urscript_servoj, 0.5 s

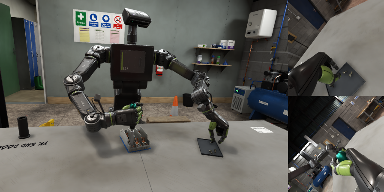R joints 59 25 -80 51 -4 72 152, 497 -13 189, -67 74 9, 74 65 13, 0, tips 35 64 103, 20 38 68, 5 37 68, -10 32 63, -22 31 61. L joints 62 38 -70 73 31 -85 91, 606 334 59, 0 0 -100, -57 -82 0, 3, tips 15 -34 124, 16 -60 126, 6 -43 74, -10 -40 66, -21 -39 60. Torso joints 404. Base. Camera 1237 -176 441, -94 22 -25, 21 98 6
servoj([1.0273, 0.4280, -1.3920, 0.8897, -0.0713, 1.2613, 2.6590]) # right
rq_move(255) # right
set_thumb([0.035, 0.064, 0.103]) # right
set_index([0.020, 0.038, 0.068]) # right
set_middle([0.005, 0.037, 0.068]) # right
set_ring([-0.010, 0.032, 0.063]) # right
set_little([-0.022, 0.031, 0.061]) # right
servoj([1.0871, 0.6564, -1.2304, 1.2809, 0.5469, -1.4855, 1.5892]) # left
rq_move(248) # left
set_thumb([0.015, -0.034, 0.124]) # left
set_index([0.016, -0.060, 0.126]) # left
set_middle([0.006, -0.043, 0.074]) # left
set_ring([-0.010, -0.040, 0.066]) # left
set_little([-0.021, -0.039, 0.060]) # left
set_torso([0.404])
set_base([0.000, 0.000, 0.0000])

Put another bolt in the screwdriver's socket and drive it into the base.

servoj([1.0388, 0.4450, -1.3907, 0.9269, -0.0707, 1.2377, 2.6732]) # right
set_thumb([0.034, 0.064, 0.102]) # right
set_index([0.021, 0.046, 0.055]) # right
set_middle([0.005, 0.045, 0.057]) # right
set_ring([-0.010, 0.043, 0.054]) # right
set_little([-0.022, 0.041, 0.049]) # right
servoj([1.0862, 0.6581, -1.2302, 1.2841, 0.5466, -1.4864, 1.5908]) # left
set_ring([-0.010, -0.040, 0.065]) # left
set_little([-0.021, -0.039, 0.059]) # left
set_base([0.000, 0.000, 0.0002])
